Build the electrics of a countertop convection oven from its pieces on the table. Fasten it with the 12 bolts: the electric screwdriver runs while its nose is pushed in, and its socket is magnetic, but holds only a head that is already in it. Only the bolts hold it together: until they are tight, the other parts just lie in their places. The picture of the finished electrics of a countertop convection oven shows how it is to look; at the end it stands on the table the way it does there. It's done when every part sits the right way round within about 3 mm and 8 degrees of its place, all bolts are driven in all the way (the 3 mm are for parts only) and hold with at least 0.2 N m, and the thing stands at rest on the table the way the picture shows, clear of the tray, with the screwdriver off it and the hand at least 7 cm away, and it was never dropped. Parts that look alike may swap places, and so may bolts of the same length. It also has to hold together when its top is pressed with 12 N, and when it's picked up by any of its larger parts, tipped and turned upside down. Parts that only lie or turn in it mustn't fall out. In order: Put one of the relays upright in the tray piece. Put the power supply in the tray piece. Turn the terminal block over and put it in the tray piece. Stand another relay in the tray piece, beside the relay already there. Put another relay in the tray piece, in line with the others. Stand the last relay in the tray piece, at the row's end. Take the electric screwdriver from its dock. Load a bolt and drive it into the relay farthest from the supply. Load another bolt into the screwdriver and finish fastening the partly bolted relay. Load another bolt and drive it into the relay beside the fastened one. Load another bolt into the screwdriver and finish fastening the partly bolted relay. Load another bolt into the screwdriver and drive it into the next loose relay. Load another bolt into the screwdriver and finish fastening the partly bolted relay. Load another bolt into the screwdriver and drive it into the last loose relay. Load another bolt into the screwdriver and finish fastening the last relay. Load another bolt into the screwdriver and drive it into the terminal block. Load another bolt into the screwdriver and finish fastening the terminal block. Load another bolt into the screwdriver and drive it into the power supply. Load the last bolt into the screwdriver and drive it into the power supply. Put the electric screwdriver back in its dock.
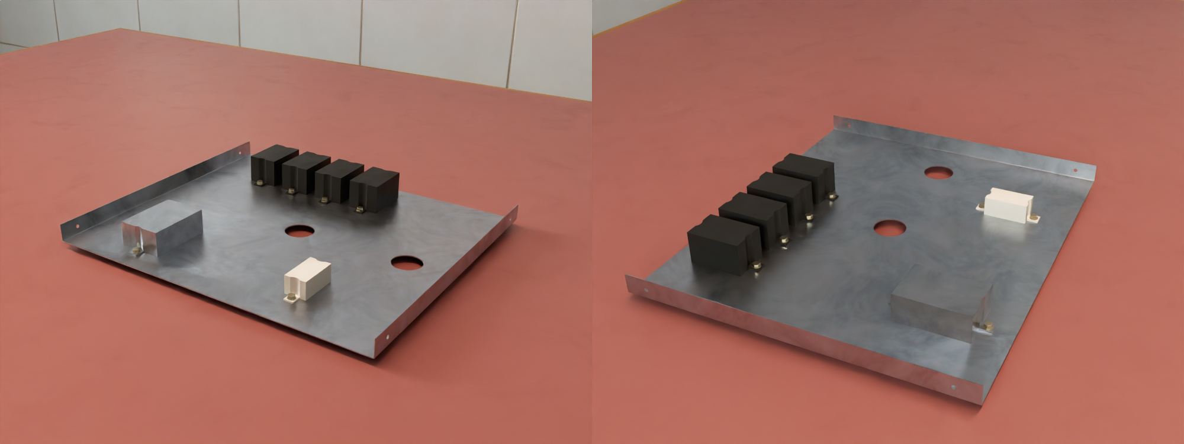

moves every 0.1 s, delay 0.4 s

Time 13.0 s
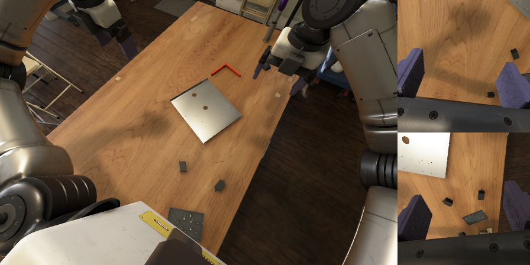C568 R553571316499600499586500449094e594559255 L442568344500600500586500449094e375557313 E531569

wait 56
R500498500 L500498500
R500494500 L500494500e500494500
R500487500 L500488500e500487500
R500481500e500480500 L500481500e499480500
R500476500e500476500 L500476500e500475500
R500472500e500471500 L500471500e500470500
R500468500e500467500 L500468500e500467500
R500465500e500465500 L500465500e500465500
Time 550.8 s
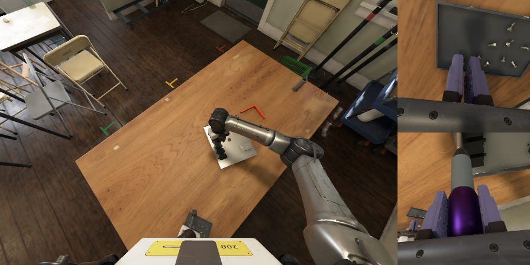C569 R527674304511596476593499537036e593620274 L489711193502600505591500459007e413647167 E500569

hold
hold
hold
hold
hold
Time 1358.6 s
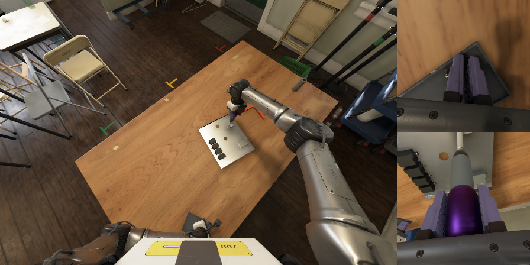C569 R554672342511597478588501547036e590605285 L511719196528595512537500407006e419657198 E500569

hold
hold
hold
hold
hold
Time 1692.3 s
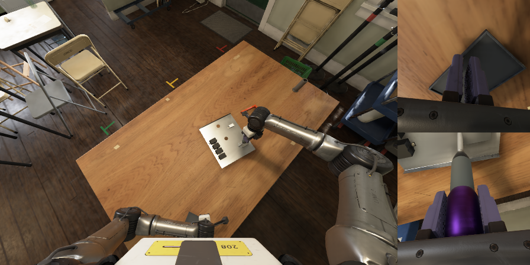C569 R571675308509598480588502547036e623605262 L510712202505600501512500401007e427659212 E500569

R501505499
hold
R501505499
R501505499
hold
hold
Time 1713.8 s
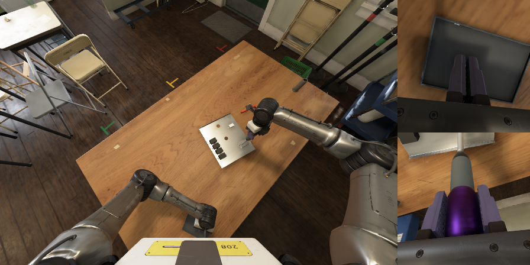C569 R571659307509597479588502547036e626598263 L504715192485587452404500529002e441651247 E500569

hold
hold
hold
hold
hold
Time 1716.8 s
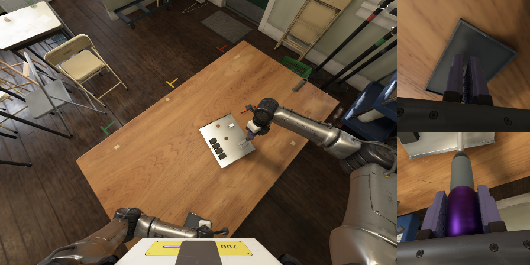C569 R571659307509597480588502547036e626598263 L508712195505600499492500400007e426659211 E500569

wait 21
L501500500500501499500
L503502499499504495500
L504505499498508491500
L504507499497512487500e489496516
L504507498497513486500
L504506499498511487500
L503505498498508490500
L502503499499504495500
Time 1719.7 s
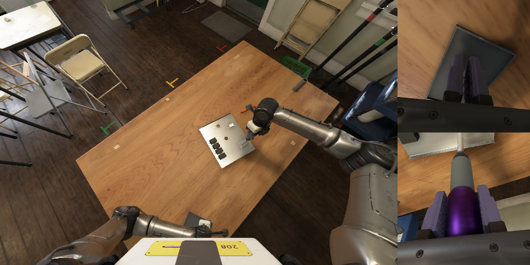C569 R571659307509597479588501547036e626598263 L510714195519598495479499402007e423658215 E500569

hold
hold
L501501500
L501503500
L501505500
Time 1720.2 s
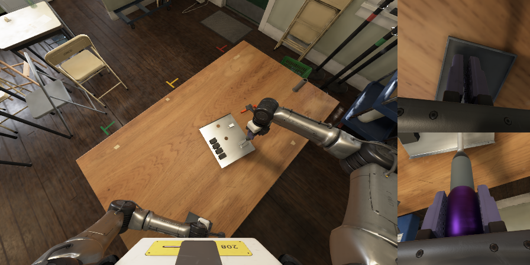C569 R571659307509597480588502547036e626598263 L511716194529595491470500405007e420657219 E500569

L501505500
L500504500
L500504500
L500504500
L501503501
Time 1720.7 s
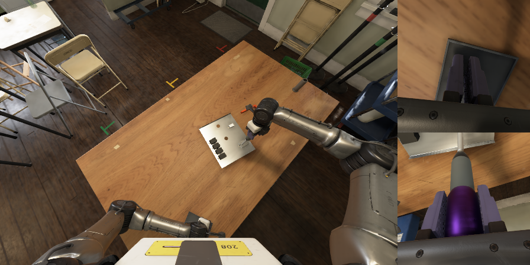C569 R571659307509597479588502547036e626598263 L512718194529595491470500405007e421657218 E500569

L500502501
hold
L500502500500501500494
hold
L500502501500500500500
L500502500
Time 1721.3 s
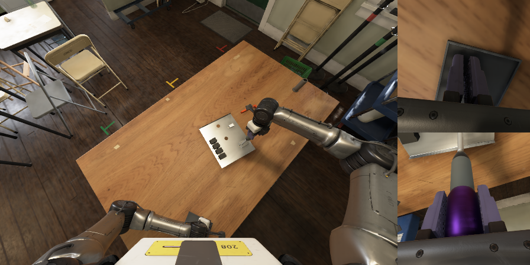C569 R571659307509597479588502547036e626598263 L512719194529595491470500405006e421657218 E500569

hold
hold
hold
hold
hold
hold
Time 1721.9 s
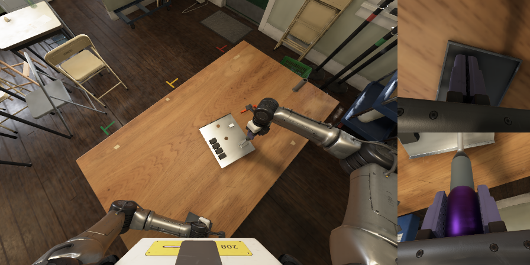C569 R571659307509597480588502547036e626598263 L512719194529595491469500405002e421657218 E500569

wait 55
L500501500
R499498499501502500500 L500498500
R497497497501505499500 L499494500
R493497494502509499500 L499488504498497499500
R489496492503513500500 L498483509496493499500
R485495489504518500500 L500483521492487499500
R483494486504523499500e501502498 L502486533488480499500
R479494483504527499500 L501492545483474500500
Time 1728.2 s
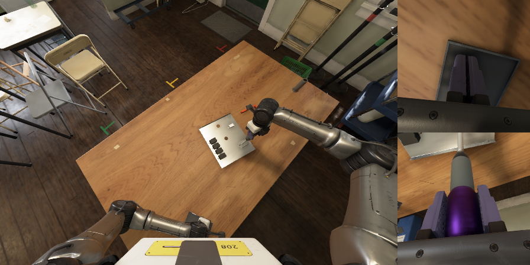C569 R569658306509598480591500541036e626598262 L512716194530595490471499404002e420657219 E500569

R477494483504528500500 L499496552479470501500
R476495483504529501500 L499498554477468503500e494494516
R477495484504530502500 L500498554477467505500
R477495484503530502500 L500498553476467507500
R476495483501530502500 L499498551474467507500
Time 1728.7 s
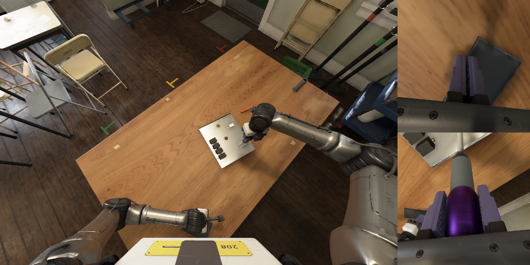C569 R561656299504599485600497505036e627601261 L512710210535592481502479402002e414655223 E500569

R475494481500530503500 L499497552473466508500
R476493481500530503500 L499497553473466510500
R477494480499529504500e494510499 L500497551472466511500
R477494481498529504500 L501497549472466511500
R477494482497528504500 L500497549471466512500
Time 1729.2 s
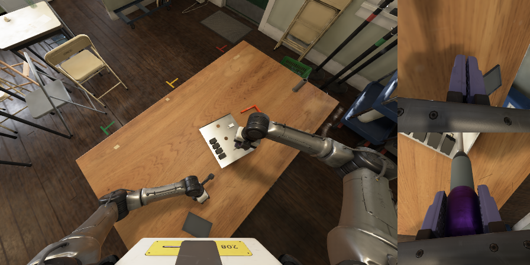C569 R549654290495599489588499453036e624606260 L511710237542583464557445439002e416654230 E500569

R478493485496526504500 L500497549471466512500
R480495491497521503500 L501497547471466511500
R481497495497517503500 L502496545470466511500
R482500500498512502500 L501496541471467511500
R484501504499508501500 L501496538473469510500
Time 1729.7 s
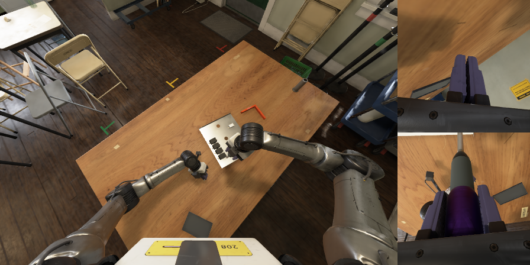C569 R536651280485598491553501415036e620613259 L511708263553571453584448515002e425653237 E500569

R486502509 L506498528478476507500
R488502510 L513498518484482505500
R491501511500500500500 L518499505491490503500
R492500509 L519499495496495502500e508500500
R494500507 L514499492
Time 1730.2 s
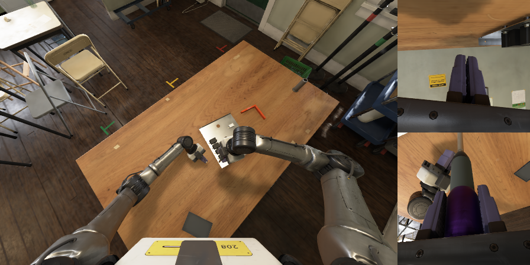C569 R527650279479598492532499405036e613618262 L511706285568558455562488578002e435651245 E500569

R496500504 L509499494
R498500502 L504500497
hold
hold
hold
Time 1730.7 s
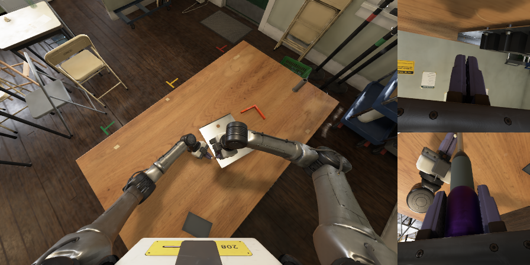C569 R523651284479598492531499405036e609619265 L519705286572555458551500586002e439652245 E500569

hold
hold
hold
hold
hold
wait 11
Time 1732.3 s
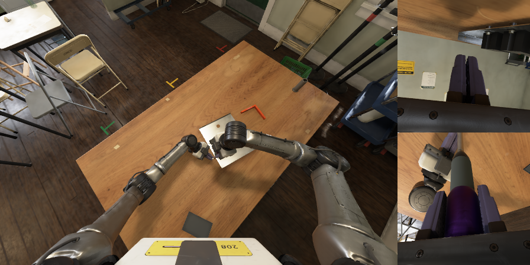C569 R522652284479598492531499405036e609619265 L520705285572555458551500586002e439652245 E500569

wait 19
R499500500
R497502500
R496504500
R495504500
R497503500
hold
R500501501
R500501501
R499501501
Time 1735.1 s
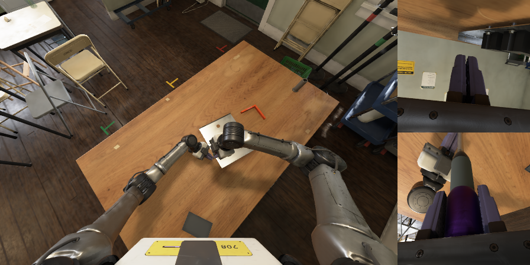C569 R520654284479598492532499405036e607620265 L520705285572555458551500586002e439652245 E500569

R500501501
hold
hold
hold
hold
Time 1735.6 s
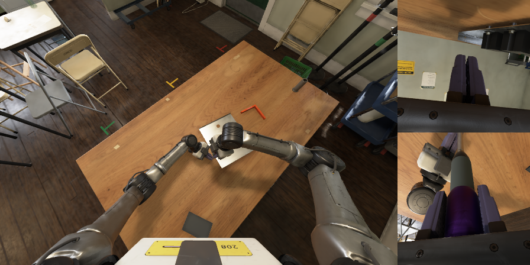C569 R520655284479598492531499405036e607621265 L520705285572555458551500586002e439652245 E500569

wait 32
R499499500
hold
hold
R500500501
hold
R500499500
hold
hold
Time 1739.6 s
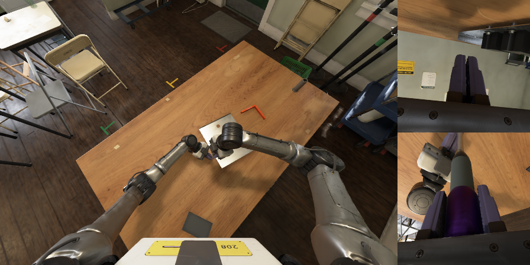C569 R520655284479598492531499405036e607621265 L520705285572555458551500586002e439652245 E500569

hold
hold
hold
hold
hold
hold
hold
hold
hold
hold
hold
hold
hold
hold
hold
hold
hold
hold
hold
hold
hold
hold
hold
hold
hold
hold
hold
hold
R500500500
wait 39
R500500500500498500500
R501499500500494500500
R501499500500486500500
R502499500500478500500e500491509
R501499500500470500500
R502499499500466500500
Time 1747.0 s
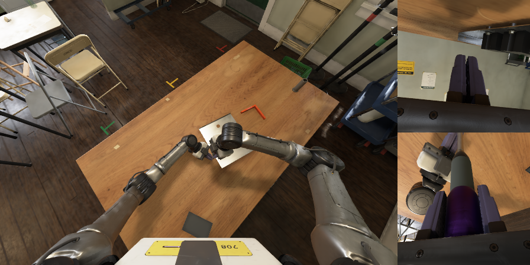C569 R520655284480598491535499406036e607621265 L520705285572555458551500586002e439652245 E500569

R502499499500463500500
R502499498500462500500
R502499499500462500500
R502499499501462499500
R502500500500462499500e492488512
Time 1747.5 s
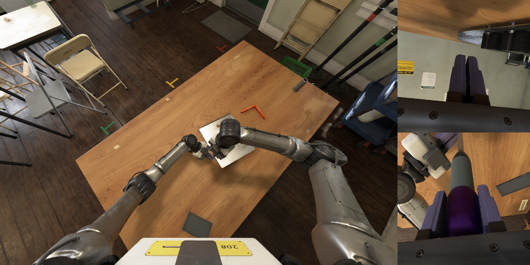C569 R521654284486597482578499437036e606616270 L520705285572555458551500586002e439652245 E500569

R502500500500463500500
R502500501500464500500
R502500501500465500500
R501500501500470500500
R501500501501478500500 L500499501
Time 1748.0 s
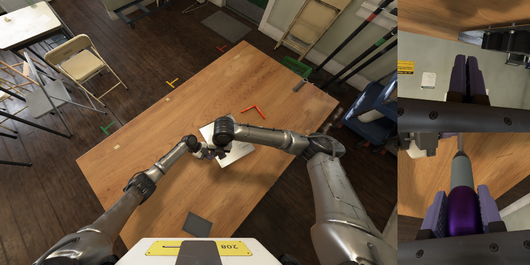C569 R522655283500597477600500500036e602611276 L520705285572555458551500586002e439651245 E500569

R501500500500486500500
hold
R500499500500498500500
hold
hold
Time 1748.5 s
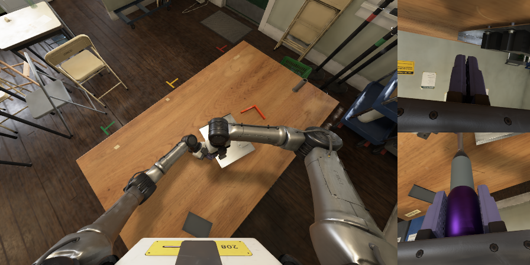C569 R523656284510597479589501546036e599608279 L520706286572555458551500586002e440652245 E500569

hold
hold
hold
hold
hold
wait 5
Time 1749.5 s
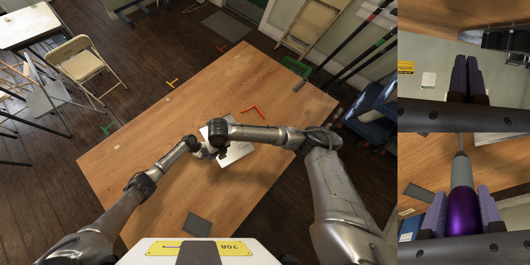C569 R523656284510597480588501547036e598608279 L520705286572555458551500586001e439652245 E500569

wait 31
L500500500500500500515
hold
hold
hold
hold
hold
hold
R502498499 L499500501
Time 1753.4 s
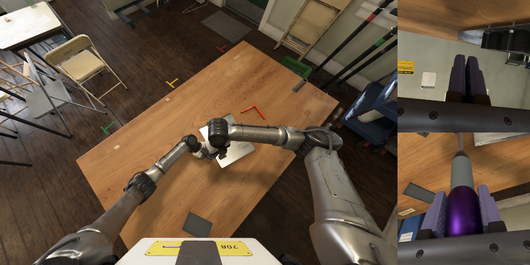C569 R523656284510597479588501547036e598608279 L520705285572555458551500586012e439652245 E500569

R505497496 L497500502
R511495494 L494500505
R517494493 L491500507
R524494498 L488498507501500501500
R530496507 L485496505502500504540
R536500517e528486488 L483494500504500508540
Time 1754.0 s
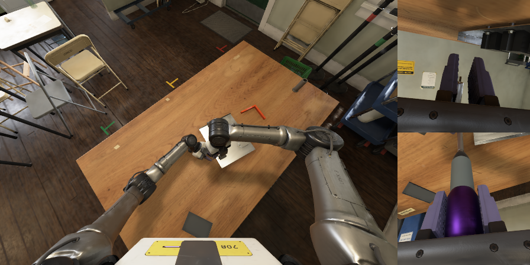C569 R524655283510597480588501547036e601608278 L519706286572555458551500586016e439651245 E500569

R539504525 L482491493506500511540
R542507529 L482487484509500515540
R543507529 L483483477511500518540
R544507528 L485481474512500519540
R545506528 L486480474512500520540
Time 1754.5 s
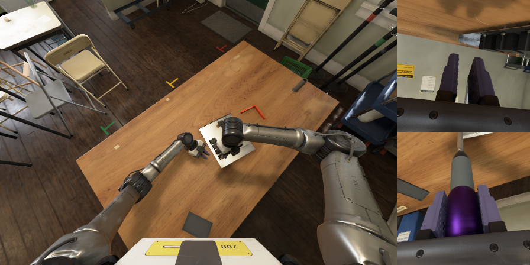C569 R539654286510597479588501547036e614602272 L512704288567562460551500586016e430651244 E500569

R544506528 L486480474512500521540
R541505529 L485480475511500521540
R539505529e508491496 L484480476511501520535
R540506528 L485479477511501520500
R536508524 L487481479510500518500
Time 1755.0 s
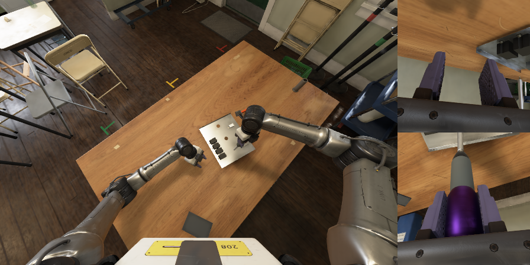C569 R564658302509597479588502547036e625598265 L502693274539590478551499586059e417650239 E500569

R530510518 L490484482508500515500
R519509512 L492489487506500511500
R510507506 L494493492504501507500
R504504502 L496497496502501504500
hold
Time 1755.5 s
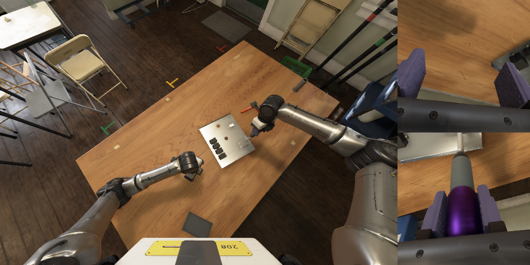C569 R581662314509597480588502547036e627595263 L496683264510599495550499586094e415650239 E500569

L500500500
hold
hold
hold
hold
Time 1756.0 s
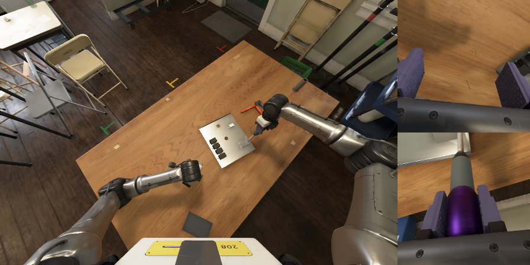C569 R585665317509597480588501547036e627596263 L493681260501600501551499586094e416650239 E500569

hold
hold
hold
hold
hold
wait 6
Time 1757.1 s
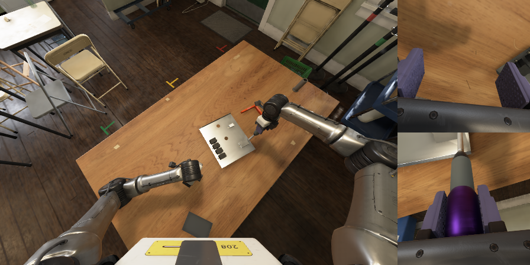C569 R585665317509597480588501547036e627596263 L493681260501600500551499586094e416650239 E500569

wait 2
R500501500
R501504499
R501507499
R500509499
R499510500
R499510500
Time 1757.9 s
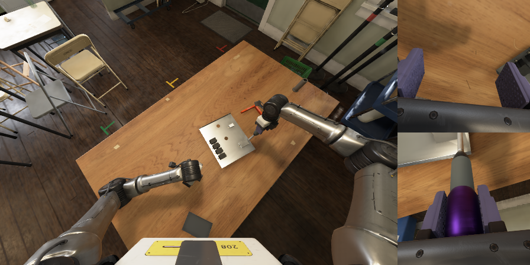C569 R585666316509597480588501547036e627596262 L493681261501600500551499586094e416650239 E500569

R499508500
R499505499
hold
R500500500
hold
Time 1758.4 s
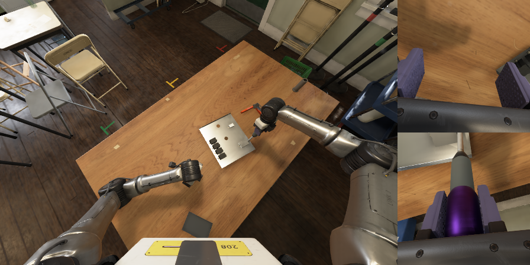C569 R585671316509597480588501547036e626598263 L493681260501600500551499586094e416650239 E500569

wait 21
R501499500
hold
hold
hold
hold
R500500500
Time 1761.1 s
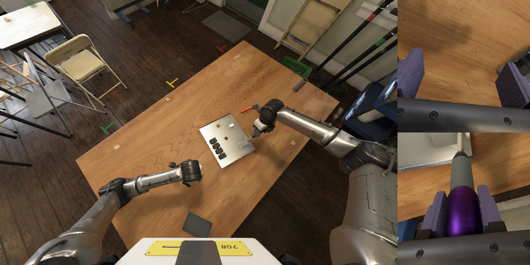C569 R585672316509597480588501547036e626599262 L493681260501600500551499586094e416650239 E500569

hold
R500501500
hold
R500501500
hold
R501502500
hold
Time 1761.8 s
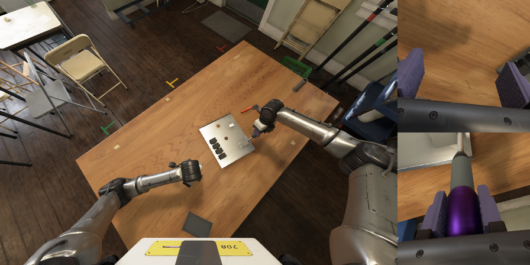C569 R585672316509597480588501547036e626599262 L493681261501600500551499586094e416650239 E500569

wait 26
R500500500
R500499500
R500499500
R500498501
hold
hold
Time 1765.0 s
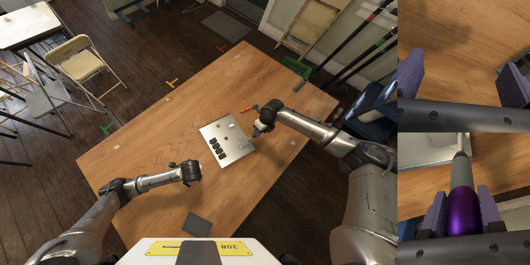C569 R585672316509597480588501547036e626599262 L493681260501600500551499586094e416650239 E500569

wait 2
R499499501
R499500501
hold
R500501500
hold
R500501500
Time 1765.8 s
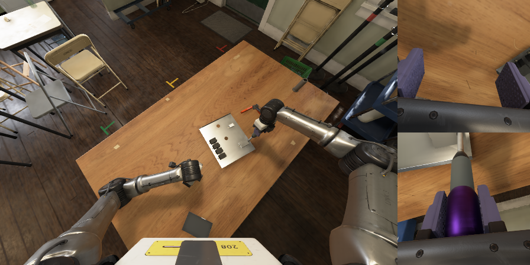C569 R585672316509597480588501547036e626599263 L493681260501600500551499586094e416650239 E500569

hold
hold
hold
R500499500
hold
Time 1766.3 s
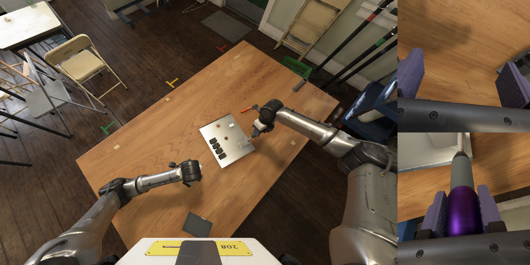C569 R585673316509597480588501547036e625600263 L493681260501600500551499586094e416650239 E500569

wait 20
R500500500
R500501500
R501501500
R501501500
R501502499
R501502499
hold
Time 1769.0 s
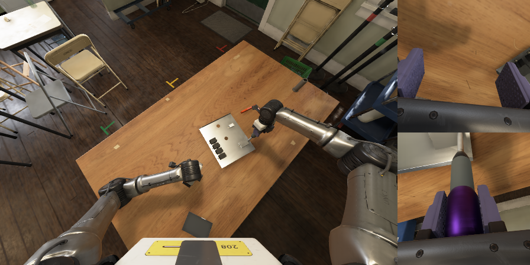C569 R585673316509597480588502547036e625600263 L493681261501600500551499586094e416650239 E500569

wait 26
R501503499
hold
hold
R501503499
R501504499
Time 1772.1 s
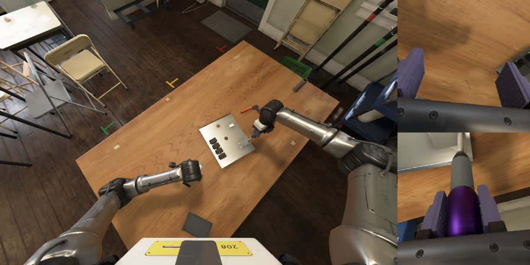C569 R585674316509598480588502547036e626600262 L493681261501600500551499586094e416650239 E500569

hold
hold
R501503499
hold
hold
R500503499
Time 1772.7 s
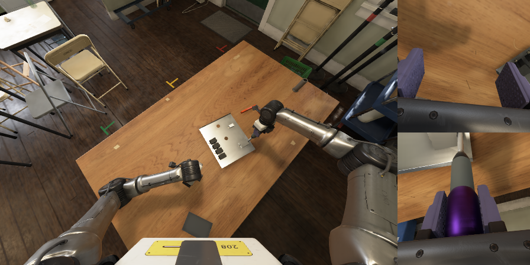C569 R586674316509598480588502547036e626600262 L493681261501600500551499586094e416650239 E500569

hold
R501503499
R501503499
hold
R500503499
